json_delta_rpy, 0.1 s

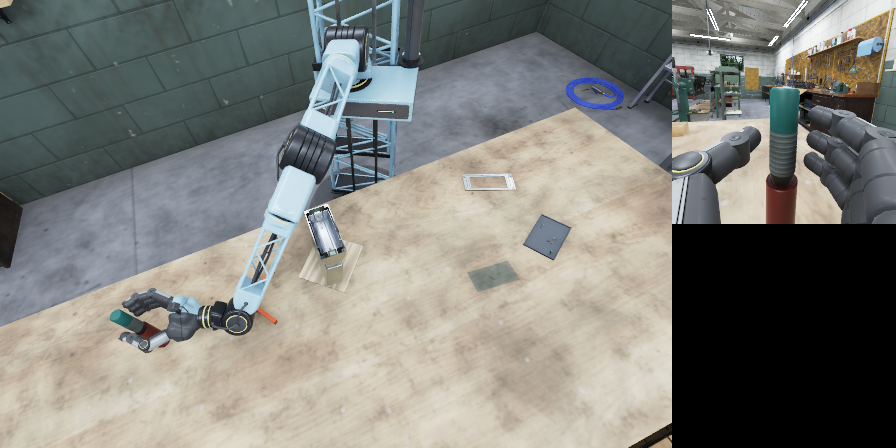R 974 -412 167, 29 -95 13, -96 -29 -1, 52, tips 0 -39 176, 30 36 178, 0 36 178, -30 36 178. Base. Camera 1110 251 970, -53 -20 -82, -21 97 -10

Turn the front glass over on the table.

{"arm": {"position": {"x": -0.6, "y": 2.7, "z": -0.2}, "grip": 0.35}}
